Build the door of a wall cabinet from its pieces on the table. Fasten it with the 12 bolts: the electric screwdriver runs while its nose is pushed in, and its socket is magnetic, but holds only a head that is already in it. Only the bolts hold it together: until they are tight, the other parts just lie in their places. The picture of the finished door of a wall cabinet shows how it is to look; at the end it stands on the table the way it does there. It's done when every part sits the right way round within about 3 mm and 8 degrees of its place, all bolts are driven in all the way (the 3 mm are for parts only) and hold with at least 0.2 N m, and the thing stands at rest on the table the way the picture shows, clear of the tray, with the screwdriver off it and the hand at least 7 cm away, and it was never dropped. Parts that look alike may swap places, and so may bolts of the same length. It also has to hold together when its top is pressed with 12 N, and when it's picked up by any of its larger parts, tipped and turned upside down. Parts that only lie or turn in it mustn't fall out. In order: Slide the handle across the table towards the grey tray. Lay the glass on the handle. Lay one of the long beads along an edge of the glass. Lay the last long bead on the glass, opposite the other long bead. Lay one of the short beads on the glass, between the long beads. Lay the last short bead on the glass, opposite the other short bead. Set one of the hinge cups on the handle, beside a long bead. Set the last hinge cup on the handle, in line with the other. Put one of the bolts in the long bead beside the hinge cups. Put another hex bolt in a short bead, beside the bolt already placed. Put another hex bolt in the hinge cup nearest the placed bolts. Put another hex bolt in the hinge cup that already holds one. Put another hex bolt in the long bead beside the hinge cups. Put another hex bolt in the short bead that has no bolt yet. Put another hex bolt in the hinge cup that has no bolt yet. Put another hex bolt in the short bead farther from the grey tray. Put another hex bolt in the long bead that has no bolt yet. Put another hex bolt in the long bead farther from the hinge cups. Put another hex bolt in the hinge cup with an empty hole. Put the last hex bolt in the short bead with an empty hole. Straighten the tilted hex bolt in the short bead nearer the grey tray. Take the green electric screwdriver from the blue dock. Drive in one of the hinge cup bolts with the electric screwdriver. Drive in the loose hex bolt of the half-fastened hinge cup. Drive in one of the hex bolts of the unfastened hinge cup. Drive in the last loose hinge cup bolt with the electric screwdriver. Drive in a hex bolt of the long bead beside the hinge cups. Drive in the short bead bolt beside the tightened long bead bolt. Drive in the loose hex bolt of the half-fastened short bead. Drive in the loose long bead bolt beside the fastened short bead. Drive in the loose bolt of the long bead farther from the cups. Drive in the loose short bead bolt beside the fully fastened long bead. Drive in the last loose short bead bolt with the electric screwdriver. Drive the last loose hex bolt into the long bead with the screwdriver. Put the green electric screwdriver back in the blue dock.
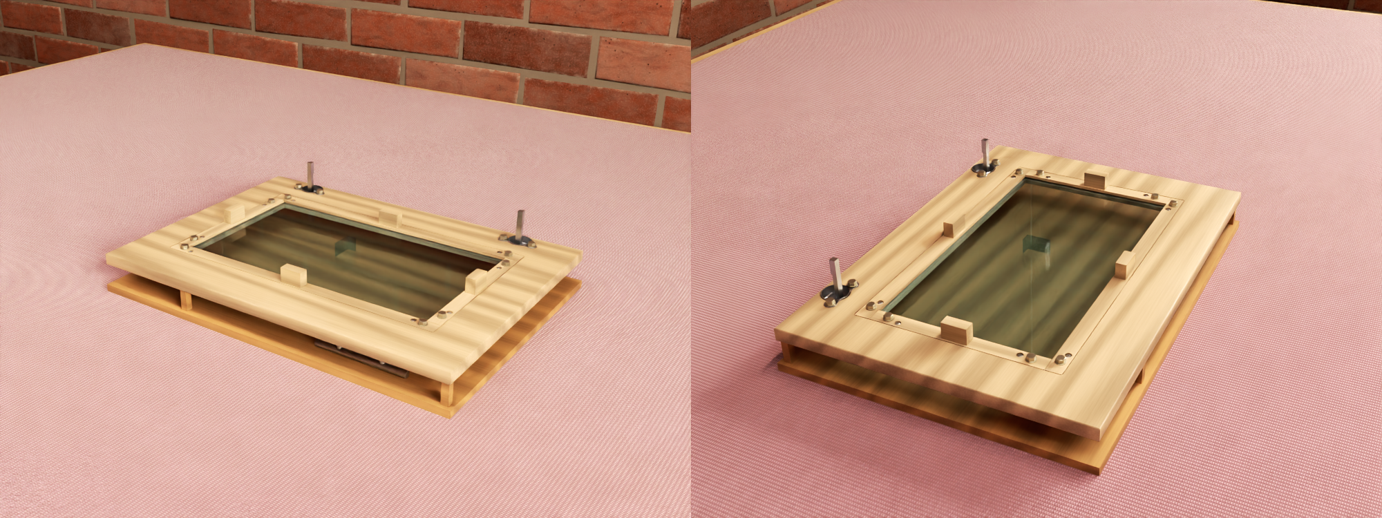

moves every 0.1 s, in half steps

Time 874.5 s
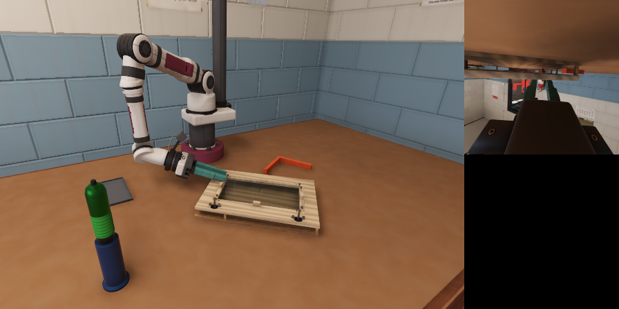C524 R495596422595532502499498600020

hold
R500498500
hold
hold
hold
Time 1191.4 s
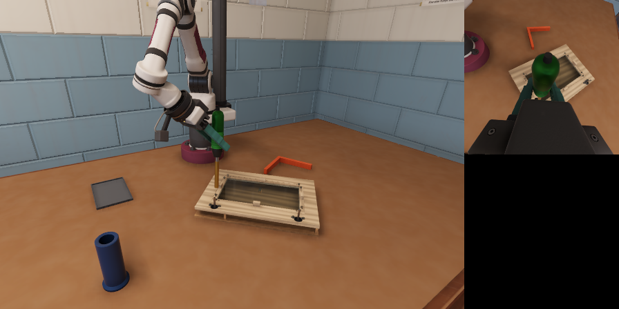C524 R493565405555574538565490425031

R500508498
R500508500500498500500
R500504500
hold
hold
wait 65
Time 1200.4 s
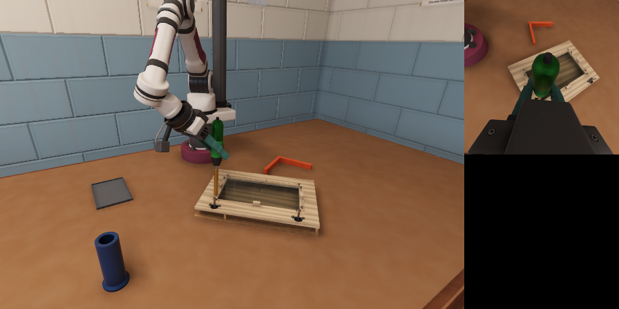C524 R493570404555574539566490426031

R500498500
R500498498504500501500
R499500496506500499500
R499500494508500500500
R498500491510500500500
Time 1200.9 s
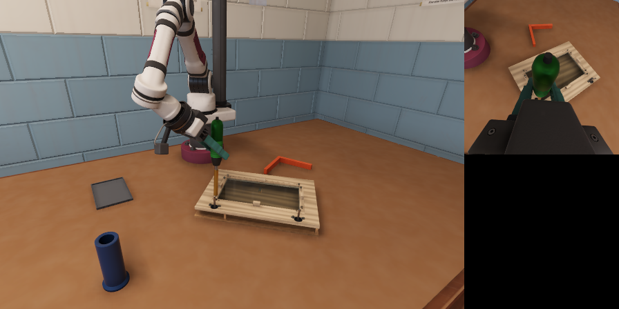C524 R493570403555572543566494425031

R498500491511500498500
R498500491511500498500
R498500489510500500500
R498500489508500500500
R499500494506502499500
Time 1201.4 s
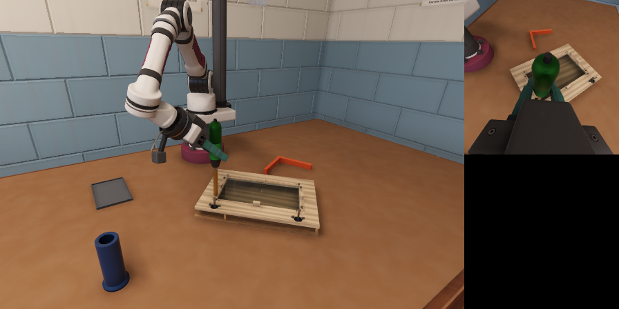C524 R492569400556566550566500425031

hold
hold
hold
hold
hold
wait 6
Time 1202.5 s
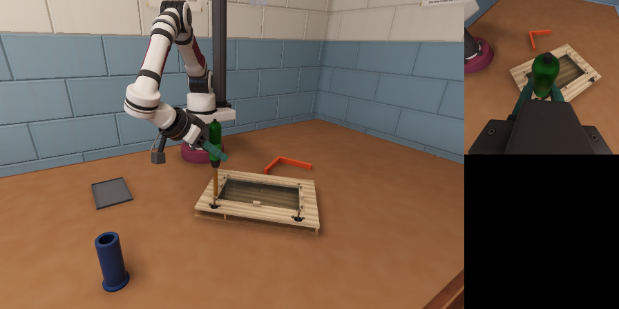C524 R492569400557566549566500425031

hold
hold
hold
hold
hold
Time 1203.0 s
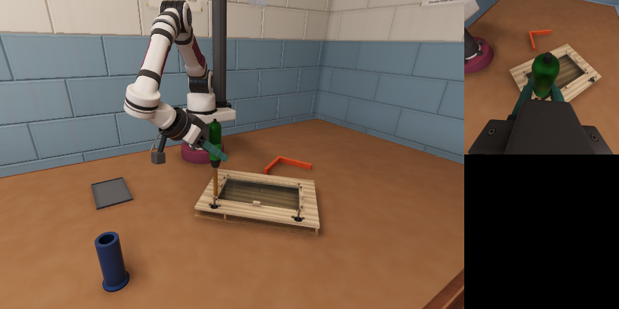C524 R492569400557566549566500425031

hold
hold
hold
hold
hold
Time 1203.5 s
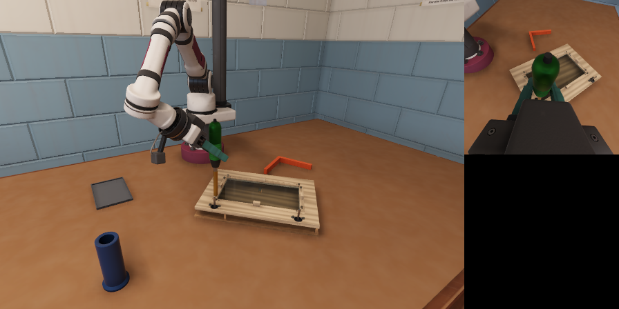C524 R492569400557566549566500425031

hold
hold
hold
hold
hold
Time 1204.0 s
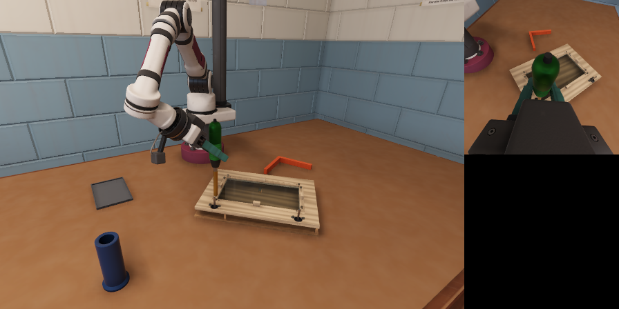C524 R492569400557566549566500425031

hold
hold
hold
hold
hold
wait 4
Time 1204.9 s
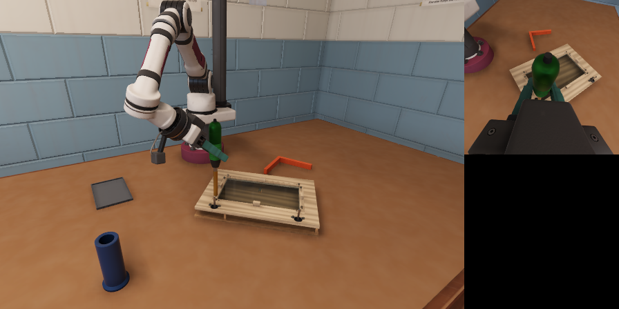C524 R492569400557566549566500425031

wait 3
R500502500
R500504500
R500506500
hold
R500504500
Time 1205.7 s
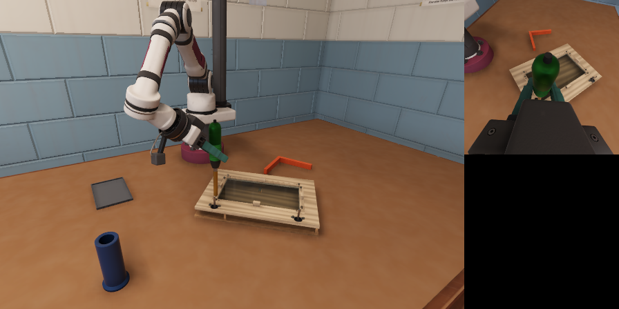C524 R492570400557566549566500425031

R500504500
hold
R500506500
hold
hold
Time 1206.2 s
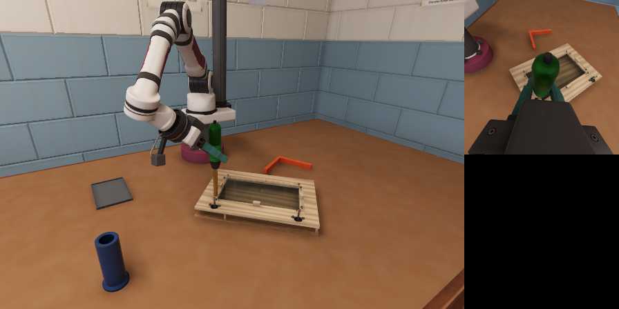C524 R492570400557566550566500425031

hold
hold
hold
hold
hold
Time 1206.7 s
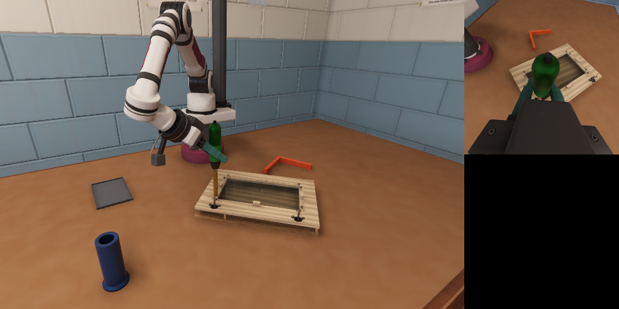C524 R492570400557566550566500425031

hold
hold
hold
hold
hold
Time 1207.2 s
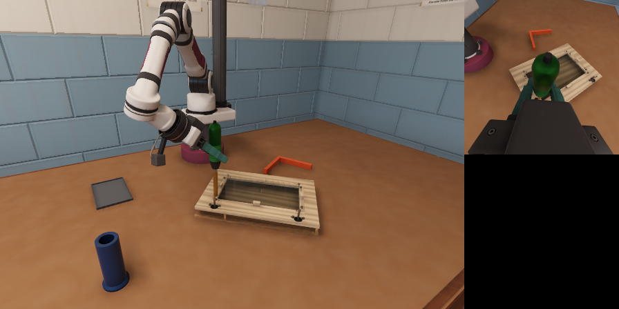C524 R492570400557566550566500425031

hold
hold
hold
hold
hold
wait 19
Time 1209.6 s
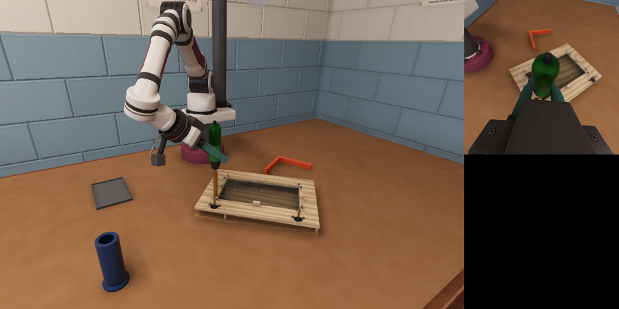C524 R492570400557566549566500425031

R500504500
hold
hold
R498504500
hold
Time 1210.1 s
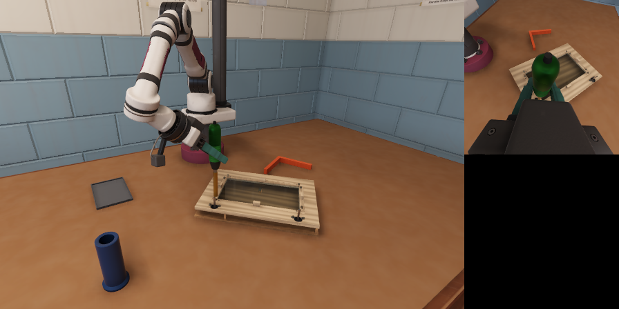C524 R492571400557566550566500425031

hold
R500504500
hold
hold
R500504500
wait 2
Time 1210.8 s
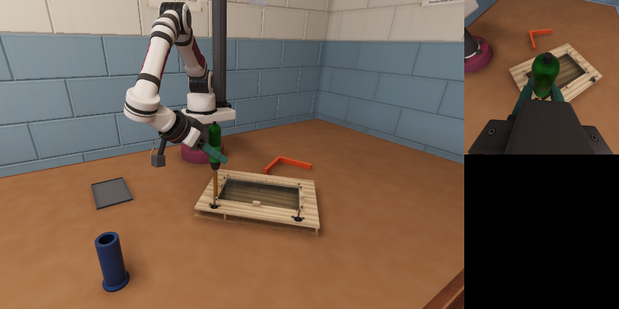C524 R492571400557566550566500425031

hold
hold
hold
R500506500
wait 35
R500502500
R498500502498500500500
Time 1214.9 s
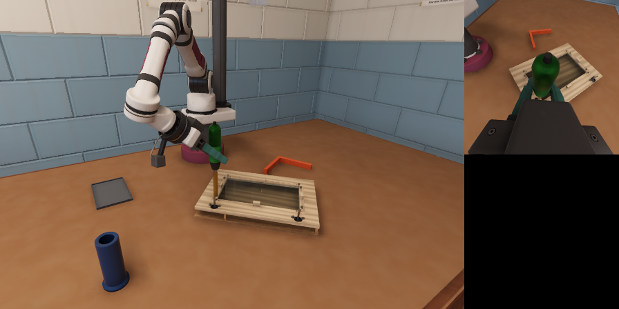C524 R492571400557566549566500425031

R497500503497500497500
R495502505497500497500
R494502507495500497500
R494502507495500497500
R494502509495500497500
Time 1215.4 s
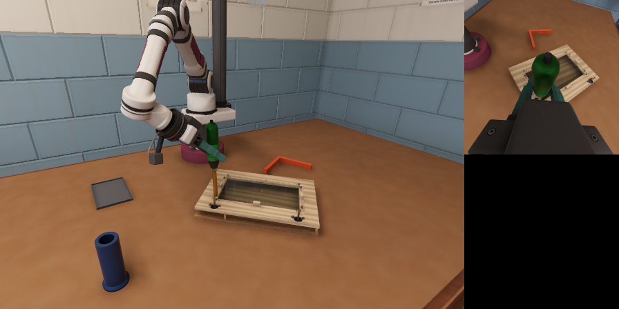C524 R491570401560566546566493425031

R492502508493498494500
R492504510493500494500
R492504508493500494500
R492504508493500494500
R492506510493500494500
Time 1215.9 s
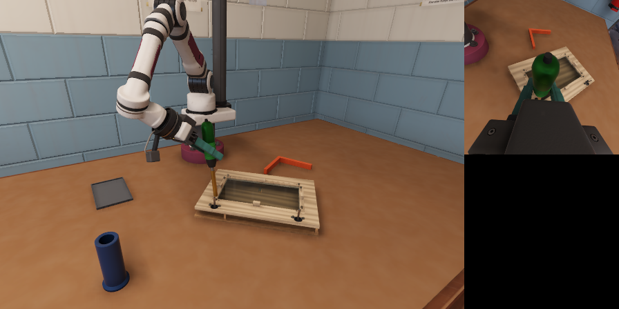C524 R489571404564565541565482426031

R492506510493500494500
R492504510493500494500
R492504510493500494500
R492506508493500494500
R492506508493498494500
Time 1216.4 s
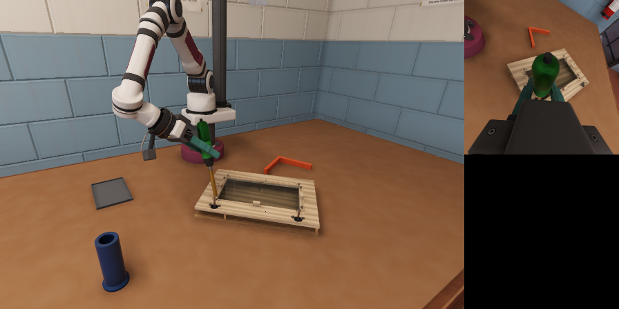C524 R487571406569563535563471428031

R494506509493500494500
R494506509493500494500
R494506509495500495500
R494506507497498495500
R497506505497498497500
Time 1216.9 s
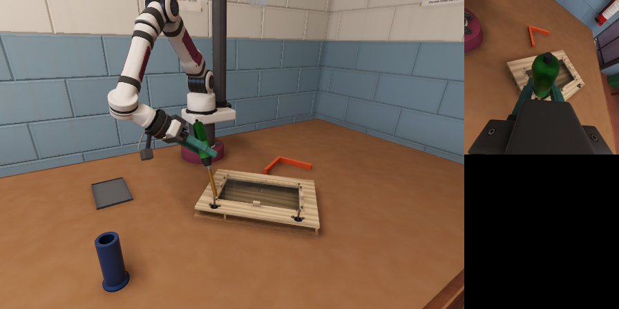C524 R485572408573561531561462431031

hold
R500504502500500500500
hold
hold
R502502500
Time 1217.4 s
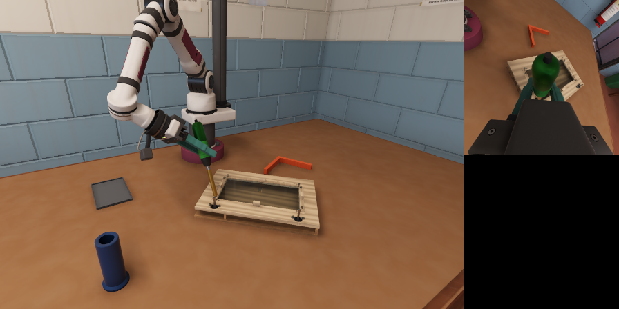C524 R485572408573561530561461431031

R500500500
hold
R500498500
R500498500
R500496500
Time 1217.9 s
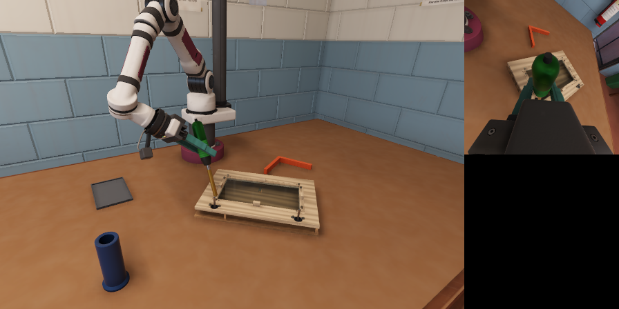C524 R485572408573561530561461431031

R498494502
R498492502
R498492502
hold
hold
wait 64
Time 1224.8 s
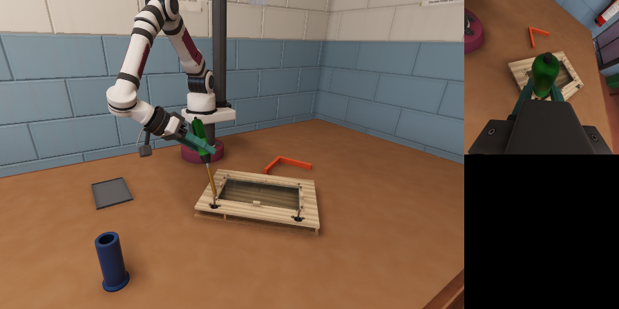C524 R485570409573561531561462431031

R502492502502502500500
R503480507503504503500
R511476517509508506500
R520480529518514510500
R531482535526520514500
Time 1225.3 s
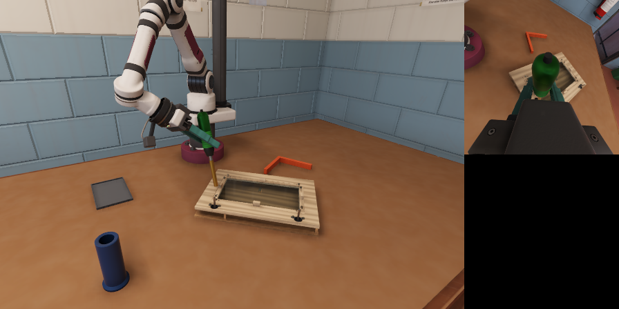C524 R488566413572563530557472422031

R540484542529522517500
R540486542527520516500
R535488538523518515500
R526494530520516513500
R520500521515512507500
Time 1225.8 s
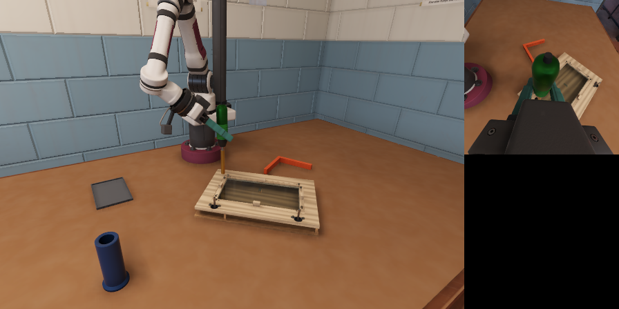C524 R497564422568566531544497410031

R514506511509506504500
R505508505
R502506502
R500502500
hold
hold
